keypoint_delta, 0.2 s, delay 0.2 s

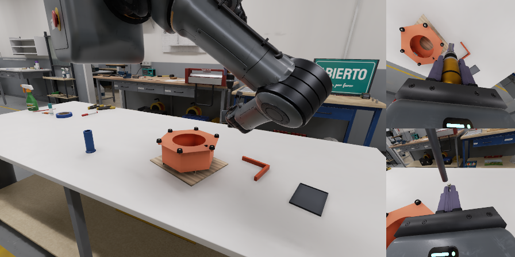R 171 248 881, 4 26 96, 100 0 -4, 3. L 166 54 895, 0 100 0, 100 0 -7, 35. Base. Camera 1221, 1 33 94, 100 -2 0

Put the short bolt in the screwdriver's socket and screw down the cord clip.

R500500500505500500496500500 L504504500465499503536499498 B500500500
